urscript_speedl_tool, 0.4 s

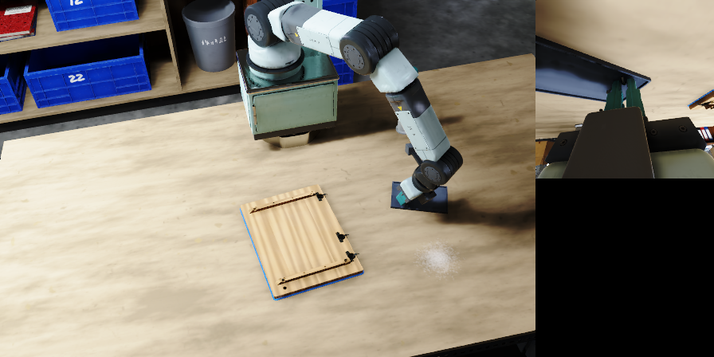R 293 1152 1039, -23 90 37, -86 -1 -51, 10. Camera 1173, -5 71 70, 100 6 0

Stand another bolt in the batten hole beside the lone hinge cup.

speedl(in_tool([-0.005, 0.001, -0.001, -0.01, 0.40, 0.01]), a=5)
rq_move(227)
